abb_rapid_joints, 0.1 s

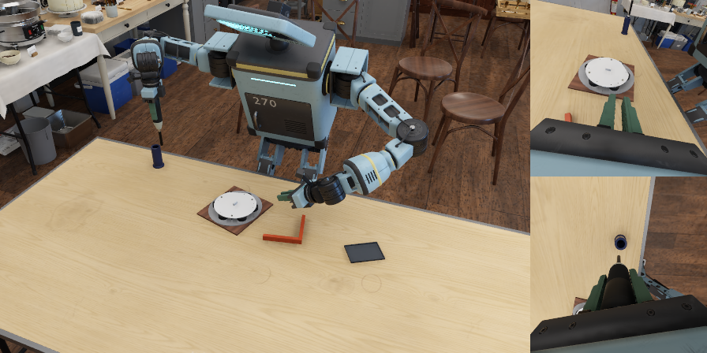R joints 106 103 -70 137 -80 96 -71, 280 -433 252, 0 1 -100, -96 -27 0, 38. L joints 97 55 -99 100 -37 52 -93, 427 138 119, -22 -84 -50, -97 26 -1, 12. Torso joints 429. Base. Camera 1605 540 1090, -76 -30 -58, -37 93 0
T_ROB_R: MoveAbsJ [106.1,102.9,-70.4,136.5,-79.9,96.5,-71.0], vmax, fine, tool0;
T_ROB_R: g_MoveTo 37.8;
T_ROB_L: MoveAbsJ [97.4,55.0,-98.7,100.3,-37.3,51.8,-92.8], vmax, fine, tool0;
T_ROB_L: g_MoveTo 12.2;
Set_torso [428.9];
Set_base [0.0,0.0,0.0];

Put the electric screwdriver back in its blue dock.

T_ROB_R: MoveAbsJ [103.9,107.3,-73.3,134.4,-82.9,92.9,-78.0], vmax, fine, tool0;
T_ROB_R: g_MoveTo 20.1;
T_ROB_L: MoveAbsJ [97.4,55.0,-98.7,100.2,-37.2,51.8,-92.9], vmax, fine, tool0;
